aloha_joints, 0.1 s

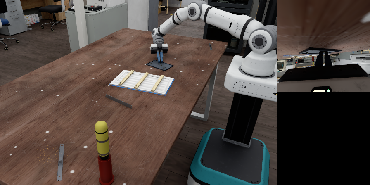R joints 113 75 53 31 102 29, -54 -557 19, 73 43 -53, -50 86 0, 6. Torso joints 463. Base. Camera 1252 -32 603, -76 -40 -51, -46 89 0
[1.973, 1.314, 0.931, 0.537, 1.782, 0.500, 0.06, 0.463, 0.000, 0.000, 0.000]

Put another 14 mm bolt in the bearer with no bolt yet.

[1.967, 1.287, 0.961, 0.529, 1.769, 0.511, 0.05, 0.463, 0.000, 0.000, 0.000]
